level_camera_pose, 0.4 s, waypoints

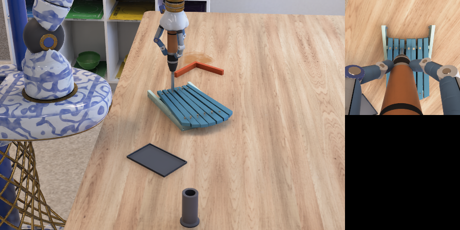R 2 723 1740, -3 100 6, 100 3 -8, 29, tips 0 -24 145, 20 9 145, -17 14 144. Base. Camera 903, 0 48 88, 100 0 0
R500681685497600506600503492029t500500500i500500500m500500500 B500500500

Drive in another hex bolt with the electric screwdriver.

R501680685497600507600504492014t500521490i476487485m520485488
